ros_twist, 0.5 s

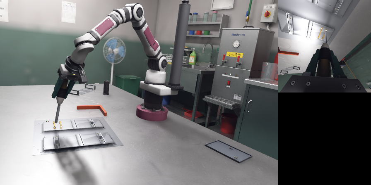R 489 6 145, 21 -47 -86, 98 13 16, 33. Camera 711 862 376, -57 -79 -22, -82 56 10

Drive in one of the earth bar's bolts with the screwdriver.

twist: {linear: {x: 0.001, y: 0.000, z: -0.005}, angular: {x: 0.00, y: 0.00, z: 0.00}}
gripper: {position: 0.001}
